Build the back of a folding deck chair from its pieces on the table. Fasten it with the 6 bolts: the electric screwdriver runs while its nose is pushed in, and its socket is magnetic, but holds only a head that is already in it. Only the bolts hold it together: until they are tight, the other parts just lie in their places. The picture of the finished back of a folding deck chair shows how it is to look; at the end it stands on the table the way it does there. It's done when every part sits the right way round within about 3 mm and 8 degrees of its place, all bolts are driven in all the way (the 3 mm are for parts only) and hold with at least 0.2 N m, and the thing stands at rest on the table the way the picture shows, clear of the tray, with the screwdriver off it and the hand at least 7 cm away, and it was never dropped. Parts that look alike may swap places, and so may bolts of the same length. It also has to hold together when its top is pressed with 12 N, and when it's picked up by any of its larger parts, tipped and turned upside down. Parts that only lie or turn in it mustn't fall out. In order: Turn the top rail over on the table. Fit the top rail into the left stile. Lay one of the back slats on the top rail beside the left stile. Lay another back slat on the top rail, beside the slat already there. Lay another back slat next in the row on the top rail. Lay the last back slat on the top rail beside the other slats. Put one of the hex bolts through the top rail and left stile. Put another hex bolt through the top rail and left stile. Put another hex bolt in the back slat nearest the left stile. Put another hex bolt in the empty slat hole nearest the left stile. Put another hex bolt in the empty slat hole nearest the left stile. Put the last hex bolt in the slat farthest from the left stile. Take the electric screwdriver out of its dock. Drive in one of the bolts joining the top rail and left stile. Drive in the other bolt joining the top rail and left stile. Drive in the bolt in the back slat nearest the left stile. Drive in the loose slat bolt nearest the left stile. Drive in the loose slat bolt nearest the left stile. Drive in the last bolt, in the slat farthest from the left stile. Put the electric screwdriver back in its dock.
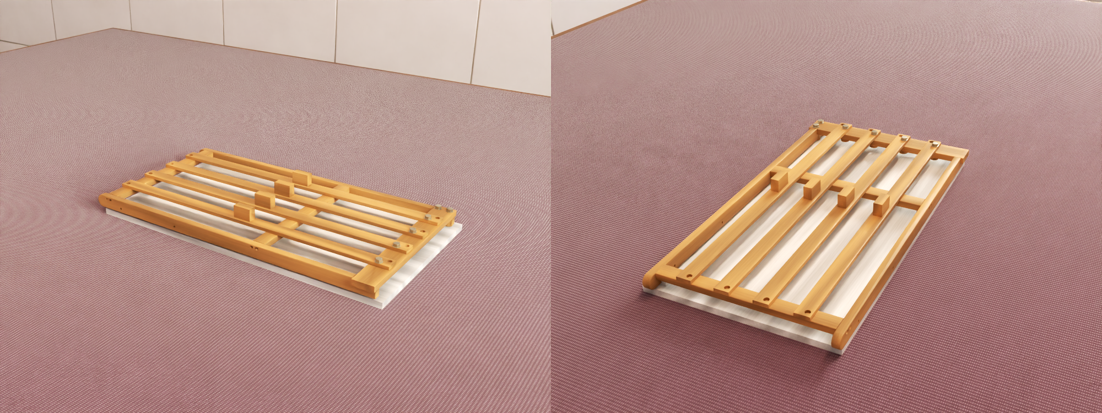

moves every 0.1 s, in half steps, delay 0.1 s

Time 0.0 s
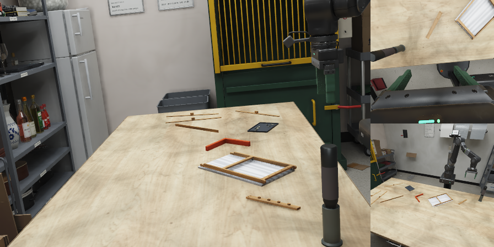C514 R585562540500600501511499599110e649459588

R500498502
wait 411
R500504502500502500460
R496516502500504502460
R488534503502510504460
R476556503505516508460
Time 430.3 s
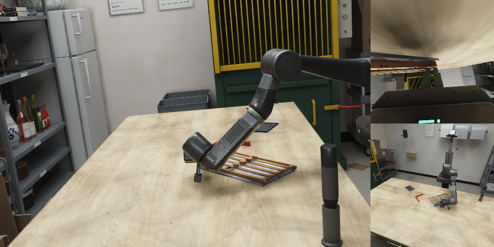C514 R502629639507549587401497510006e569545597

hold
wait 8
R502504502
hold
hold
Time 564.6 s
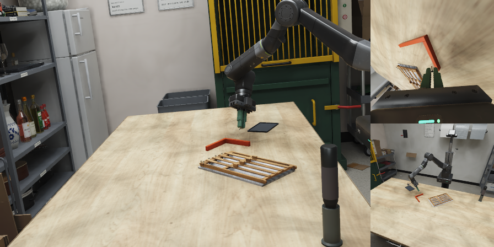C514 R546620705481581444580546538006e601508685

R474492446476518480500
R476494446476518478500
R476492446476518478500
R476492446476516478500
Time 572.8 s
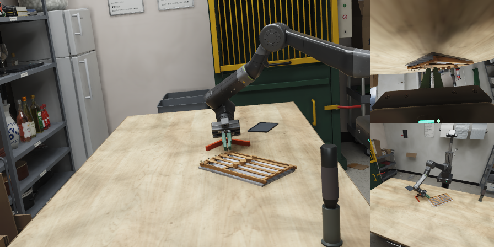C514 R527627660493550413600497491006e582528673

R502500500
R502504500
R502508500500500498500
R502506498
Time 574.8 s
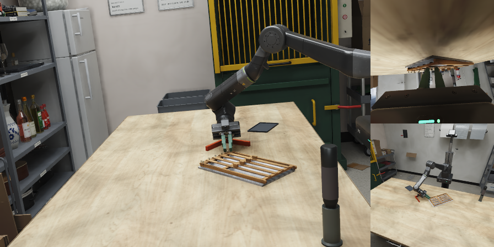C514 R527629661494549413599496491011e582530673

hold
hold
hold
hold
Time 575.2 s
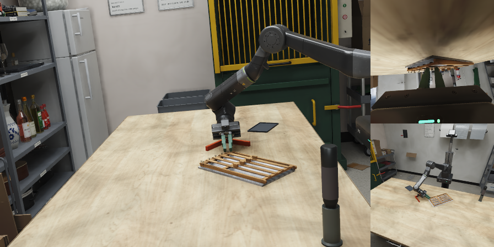C514 R527629661494549413599496491011e582530673

hold
hold
hold
hold
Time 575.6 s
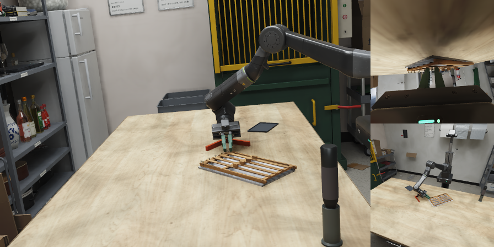C514 R527629661494549413599496491011e582530673

hold
hold
hold
hold
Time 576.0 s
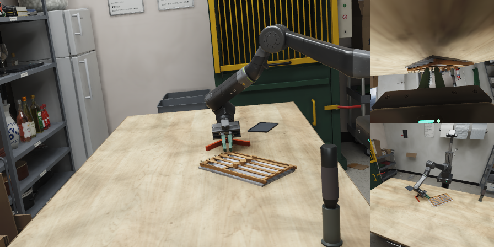C514 R527629661494549413599496491011e582530673

hold
hold
hold
hold
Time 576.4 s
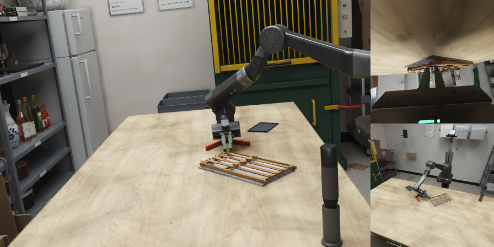C514 R527629661494549413599496491011e582530673

hold
hold
hold
hold
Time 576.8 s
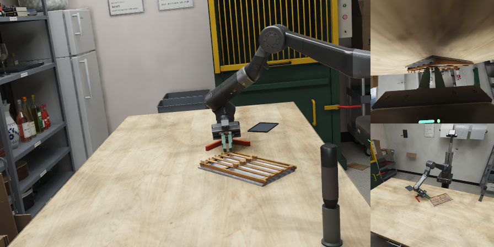C514 R527629661494549413599496491011e582530673

hold
hold
hold
hold
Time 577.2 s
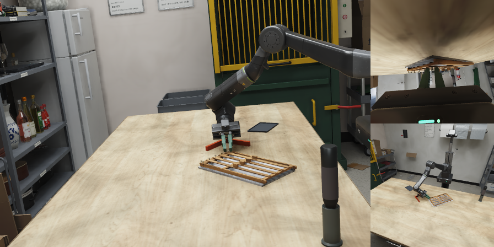C514 R527629661494549413599496491011e582530673

hold
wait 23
R500494498
R500482498
R503464494
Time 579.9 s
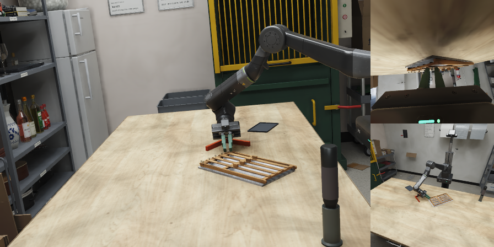C514 R527628661494549413599496491011e582529673

R506440481506498501500
R510426463510498503540
R515432436517496504540
R521446417521494504540
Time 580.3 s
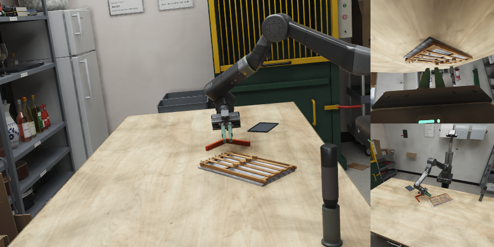C514 R528617657494553415600498491011e585517668

R525452409523494506540
R527456409523494506524
R527456409525494505500
R525456411524494503500
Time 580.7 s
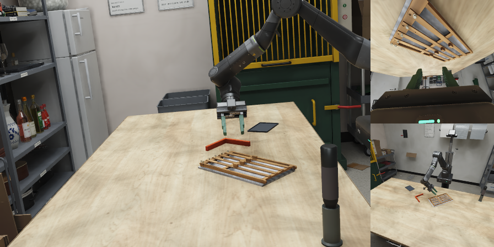C514 R534605635495567426600503496059e594492647

R525456413523494504500
R525456415523492504500
R525456415524492503500
R525456415524492503500
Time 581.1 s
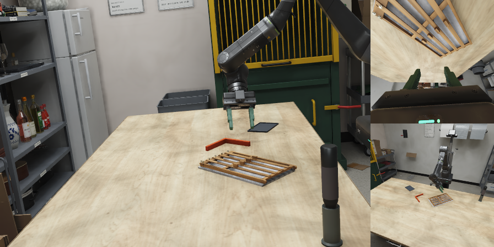C514 R539596616496580440600506502061e605479630

R527456415523492504500
R527458415523492504500
R525458413522492502500
R523456411522492502500
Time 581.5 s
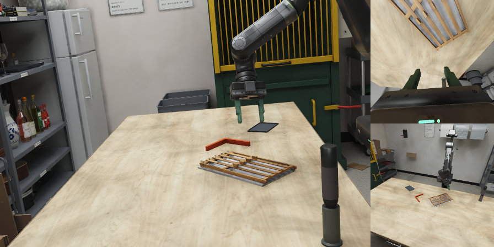C514 R544588599497588453599508508061e614472619

R523456411522492502500
R523458413522492502500
R525462411520490502500
R527468409518490502500
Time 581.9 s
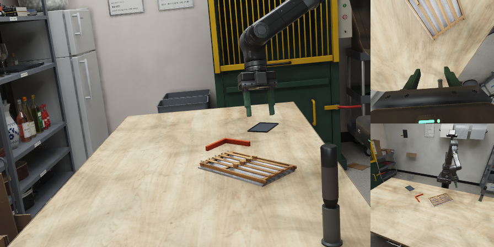C514 R549578579498595469599507516061e624467607

R525472409516492500500
R525476409514492501500
R526478407514490501500
R528480407512490501500
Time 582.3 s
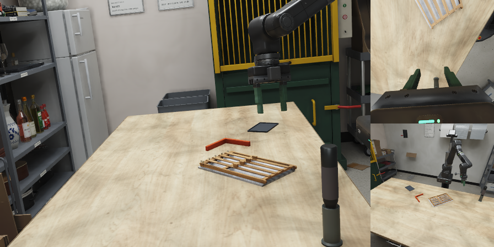C514 R554572559499598482597505523061e630467597

R526486405510490501500
R526488403508490501500
R528492401508490499500
R530494400506490499500
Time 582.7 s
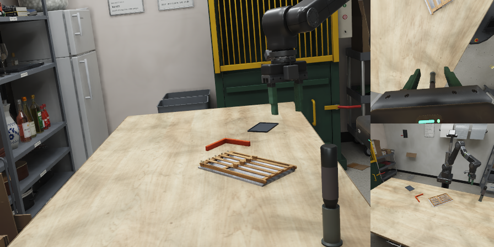C514 R560569537500600491595503531061e631470586

R527496399504490500500
R525496399504490500500
R524498399504490502500
R524500401504490502500
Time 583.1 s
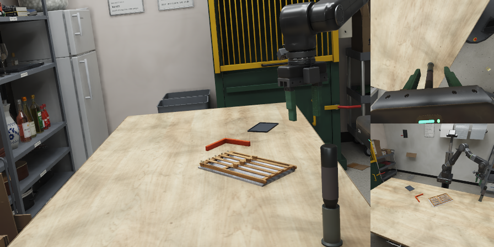C514 R566568511501600497592501539061e631479569

R522500407504490500500
R520500421502492500500
R515502450502494500500
R509502475
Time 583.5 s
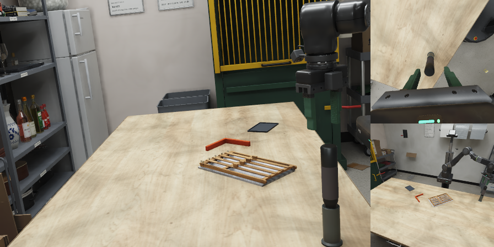C514 R570569492501600500589499546061e631488558

R505500487
R503500494
hold
hold
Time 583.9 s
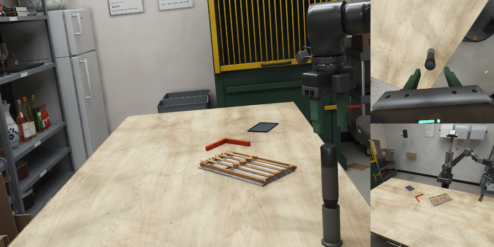C514 R571569489501600501589499546061e631489556

R502498502
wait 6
R500504502500498500492
R498512498
R494528497
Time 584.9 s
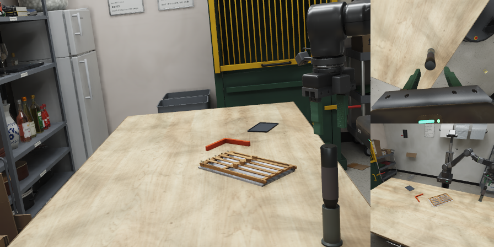C514 R571570489501600500588499547061e631490556

R492548497
R494562499
R500564500
R502562502
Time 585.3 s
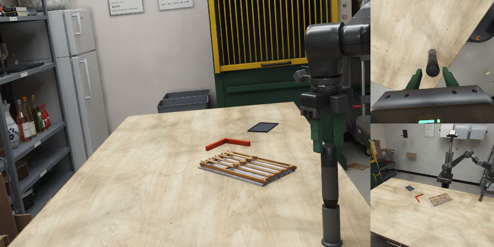C514 R569582488501600501588499547053e629494553

R502558504
R502548504
R502530504
R502516502
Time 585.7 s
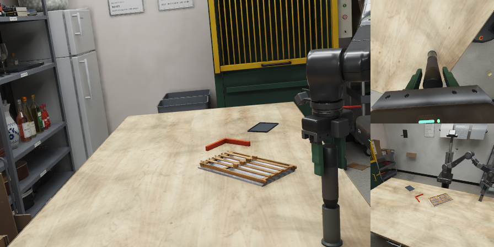C514 R570594488501600501588499547053e627498550

R502508502
R502504502
hold
R500500502500500500460
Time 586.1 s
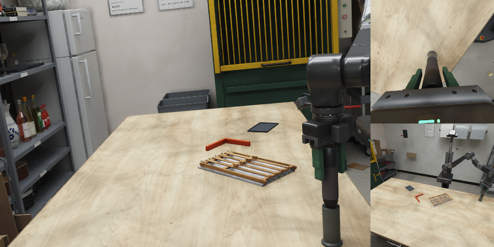C514 R570596488501600500588499547053e627498550

R500498502500500500460
R502498502500500500460
R502498502500500500460
R502498502500500500490
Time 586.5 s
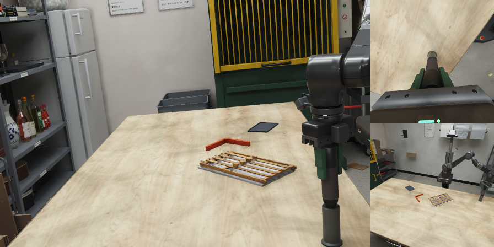C514 R570596488501600501588499547036e627499550

R502498502500500500490
R502498502500500500490
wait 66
R502494502
R502480500
R502458500
R500426500
R498404502
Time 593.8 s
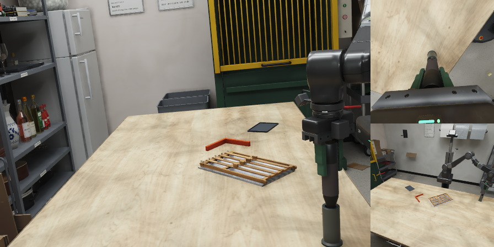C514 R570592488501600501588499547036e627497551

R498396502
R499400508
R496410517
R487428534
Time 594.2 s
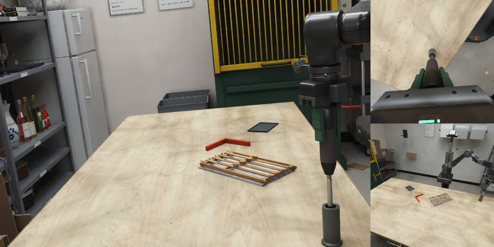C514 R569571488501600501588499547036e630491555

R476462555
R466488574
R463500588
R462502595
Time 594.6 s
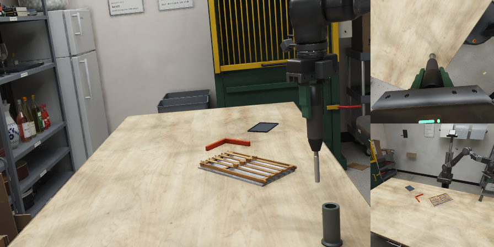C514 R564562499501600501588499547036e629485563

R462500597
R460498597
R460498595
R462498595
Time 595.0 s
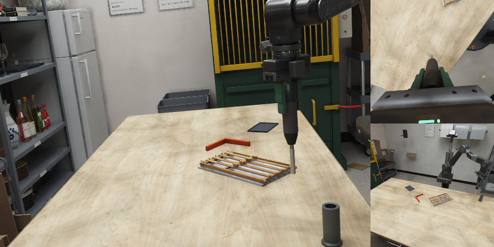C514 R553563523501600500588499547036e625478576

R464498592
R462498593
R462498593
R464496594
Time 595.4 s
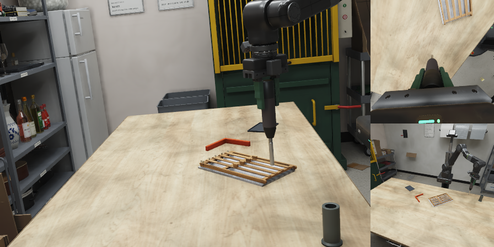C514 R544564543501600500588499547036e621476585

R468494596
R468496594
R464498592
R460498593
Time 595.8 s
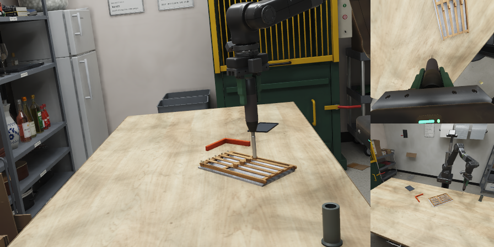C514 R537564561501600500588499547036e619475592

R460500595
R460500595
R458498595
R458498595
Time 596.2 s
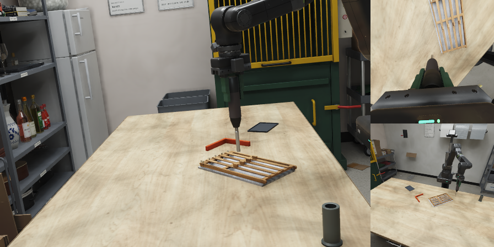C514 R528565582501600500588499547036e613476600

R458498595
R458496595
R460496597
R462498597
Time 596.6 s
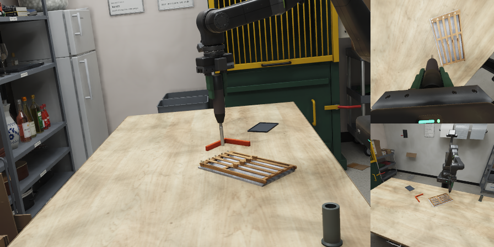C514 R516565605501600500588499547036e604480610

R464500594
R465504592
R465506592
R465514588
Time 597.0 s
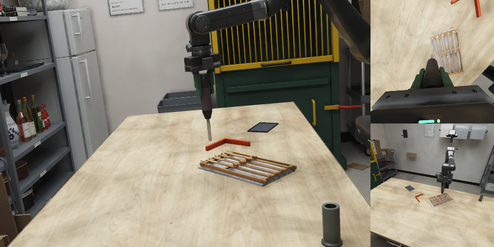C514 R508567626501600500588499547036e596486619

R466536580
R471558563
R484574538
R496570515
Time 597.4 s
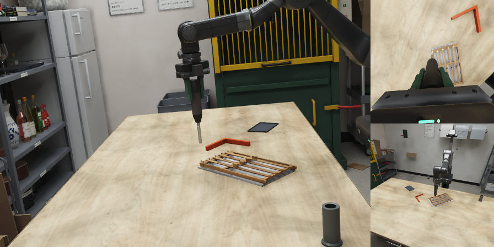C514 R501575641501600500588499547036e589494624

R502544502
R504522500
R502508500
R502504500
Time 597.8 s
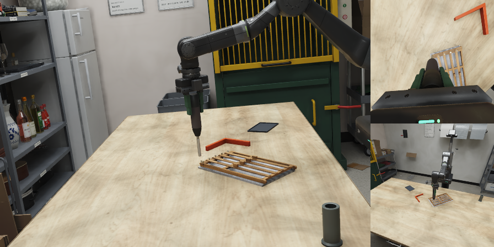C514 R500587643501600500588499547036e586498626

hold
hold
R504496500
hold
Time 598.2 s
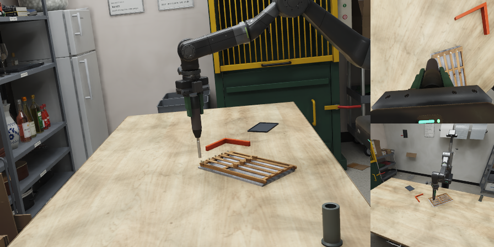C514 R500588643501600500588499547036e586498626

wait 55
R502498498
R504500496
R504502496
R504502496
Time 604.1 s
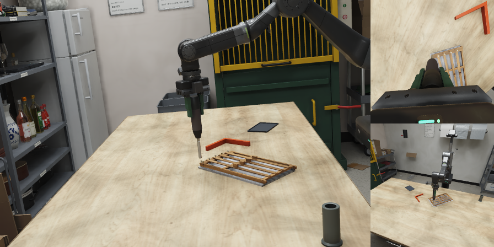C514 R500588643501600500588499547036e586498625

hold
hold
R502496500
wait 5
R504498500
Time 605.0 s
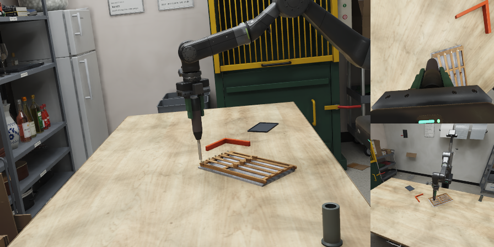C514 R500589642501600500588499547036e586498625

R504502500
R502504500
R502502498
hold
